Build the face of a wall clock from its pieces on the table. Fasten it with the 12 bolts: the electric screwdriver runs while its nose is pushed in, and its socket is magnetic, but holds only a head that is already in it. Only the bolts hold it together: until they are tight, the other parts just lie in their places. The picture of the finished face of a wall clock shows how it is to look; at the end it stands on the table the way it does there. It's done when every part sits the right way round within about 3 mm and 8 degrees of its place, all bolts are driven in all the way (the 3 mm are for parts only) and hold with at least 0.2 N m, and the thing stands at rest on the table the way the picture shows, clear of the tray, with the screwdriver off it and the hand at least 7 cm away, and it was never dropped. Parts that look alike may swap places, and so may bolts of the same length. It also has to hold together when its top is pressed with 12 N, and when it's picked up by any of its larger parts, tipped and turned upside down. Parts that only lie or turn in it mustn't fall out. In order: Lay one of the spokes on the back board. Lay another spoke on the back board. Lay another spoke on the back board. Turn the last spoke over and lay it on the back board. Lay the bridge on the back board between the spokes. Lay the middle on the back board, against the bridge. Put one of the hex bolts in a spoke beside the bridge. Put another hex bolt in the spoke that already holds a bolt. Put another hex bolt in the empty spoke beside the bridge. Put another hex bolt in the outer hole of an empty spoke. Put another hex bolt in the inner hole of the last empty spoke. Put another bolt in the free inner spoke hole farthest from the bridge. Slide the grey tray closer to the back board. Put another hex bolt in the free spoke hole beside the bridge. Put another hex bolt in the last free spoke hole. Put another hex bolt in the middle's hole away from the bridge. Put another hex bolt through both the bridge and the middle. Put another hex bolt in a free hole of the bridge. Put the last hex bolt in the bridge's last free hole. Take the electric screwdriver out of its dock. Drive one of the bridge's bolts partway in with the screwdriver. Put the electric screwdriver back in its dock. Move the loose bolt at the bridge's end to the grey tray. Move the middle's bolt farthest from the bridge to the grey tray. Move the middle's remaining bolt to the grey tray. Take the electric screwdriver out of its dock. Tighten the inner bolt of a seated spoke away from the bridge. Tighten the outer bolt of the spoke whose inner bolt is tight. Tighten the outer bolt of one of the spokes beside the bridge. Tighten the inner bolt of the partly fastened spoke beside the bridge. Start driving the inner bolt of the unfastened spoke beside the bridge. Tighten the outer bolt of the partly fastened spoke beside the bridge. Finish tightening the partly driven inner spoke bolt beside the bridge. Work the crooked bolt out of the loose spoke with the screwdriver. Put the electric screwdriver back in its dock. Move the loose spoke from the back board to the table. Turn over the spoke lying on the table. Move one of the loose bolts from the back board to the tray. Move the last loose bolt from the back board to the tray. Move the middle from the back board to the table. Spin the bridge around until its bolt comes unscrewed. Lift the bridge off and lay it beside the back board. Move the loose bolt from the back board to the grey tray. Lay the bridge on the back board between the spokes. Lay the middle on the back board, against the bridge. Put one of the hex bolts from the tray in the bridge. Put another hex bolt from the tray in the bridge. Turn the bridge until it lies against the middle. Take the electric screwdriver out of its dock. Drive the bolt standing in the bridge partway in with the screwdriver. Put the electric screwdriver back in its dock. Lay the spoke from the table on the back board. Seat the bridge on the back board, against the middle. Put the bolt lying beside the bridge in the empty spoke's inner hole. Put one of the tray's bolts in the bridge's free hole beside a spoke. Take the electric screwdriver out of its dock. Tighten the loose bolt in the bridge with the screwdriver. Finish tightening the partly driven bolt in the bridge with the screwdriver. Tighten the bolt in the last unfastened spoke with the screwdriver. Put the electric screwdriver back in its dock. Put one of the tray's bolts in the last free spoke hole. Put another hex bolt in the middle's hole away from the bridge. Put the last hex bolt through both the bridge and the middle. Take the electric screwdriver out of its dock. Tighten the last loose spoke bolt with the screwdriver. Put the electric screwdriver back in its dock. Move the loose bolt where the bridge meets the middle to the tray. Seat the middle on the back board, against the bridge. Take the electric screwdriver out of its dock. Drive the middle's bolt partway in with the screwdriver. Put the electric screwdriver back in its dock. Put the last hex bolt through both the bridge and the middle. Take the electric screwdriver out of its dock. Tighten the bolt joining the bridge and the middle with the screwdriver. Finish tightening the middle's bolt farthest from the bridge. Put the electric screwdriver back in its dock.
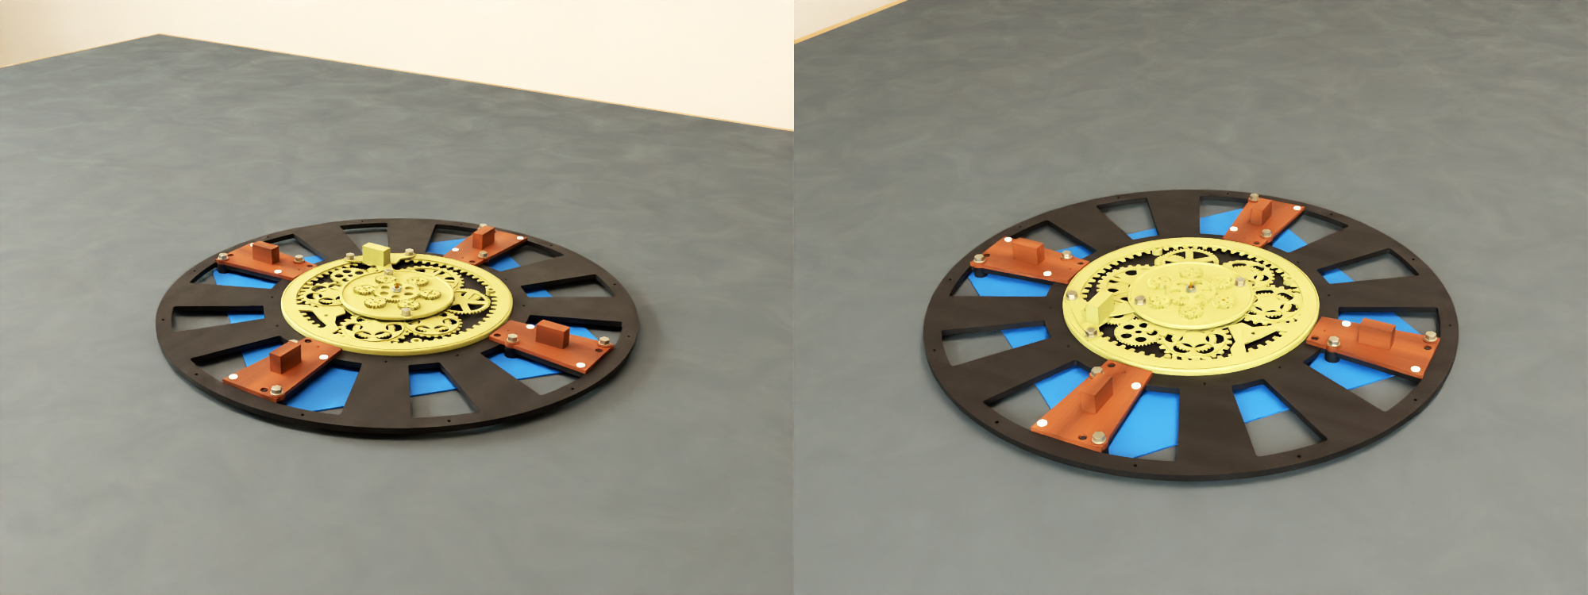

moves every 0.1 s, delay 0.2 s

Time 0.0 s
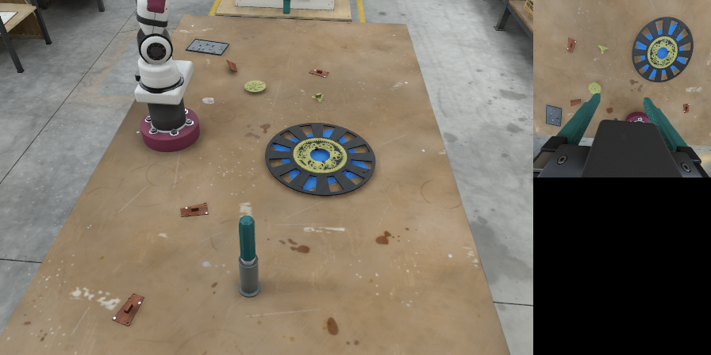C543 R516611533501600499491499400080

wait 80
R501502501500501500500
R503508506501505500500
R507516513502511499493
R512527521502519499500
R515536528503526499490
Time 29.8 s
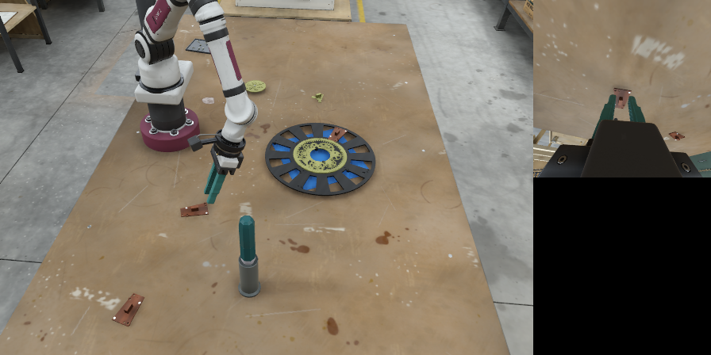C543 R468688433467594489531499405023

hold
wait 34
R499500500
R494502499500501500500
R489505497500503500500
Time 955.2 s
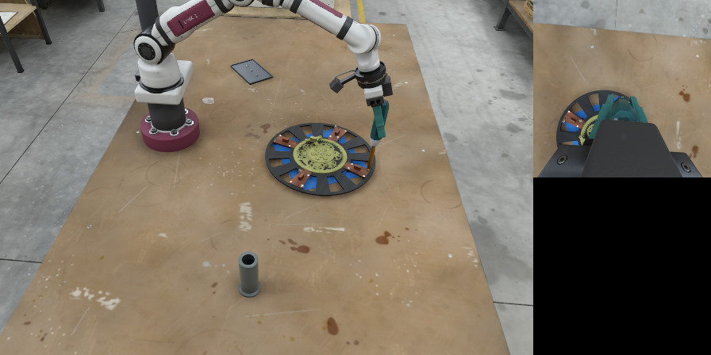C543 R575663467533594495489499401028

hold
hold
hold
R500503500
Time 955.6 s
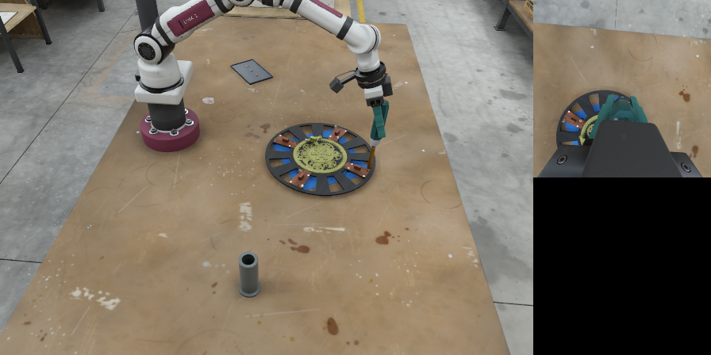C543 R575663467533594495489499401028

R500504500
hold
hold
hold
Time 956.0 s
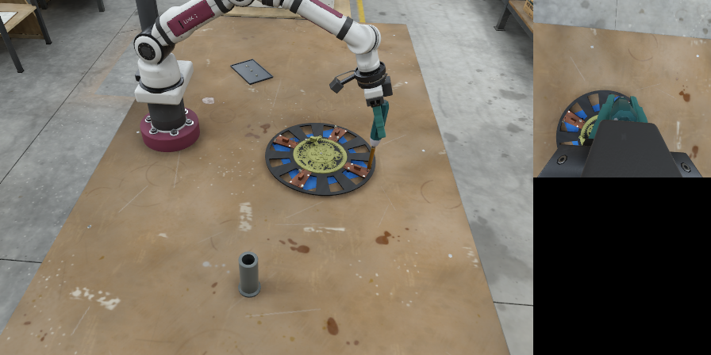C543 R575663467534594495489499401028

hold
R500504500
hold
hold
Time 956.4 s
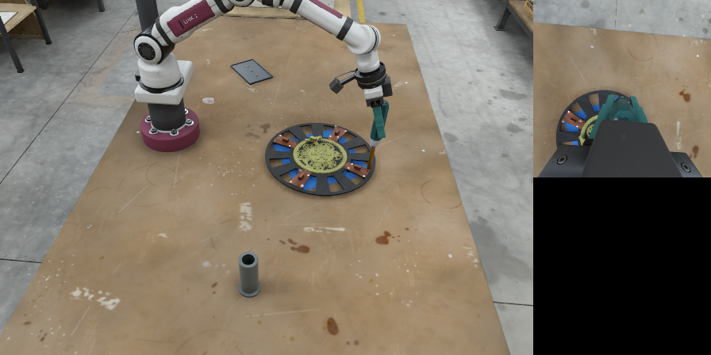C543 R575663467534594495489499401028

hold
hold
hold
R500504500
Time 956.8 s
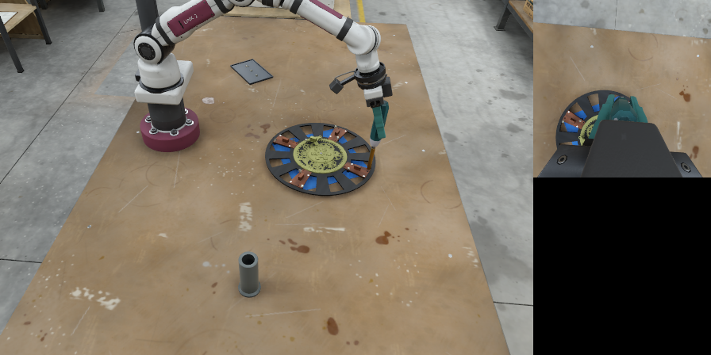C543 R575663467534594495489499401028

hold
hold
hold
hold
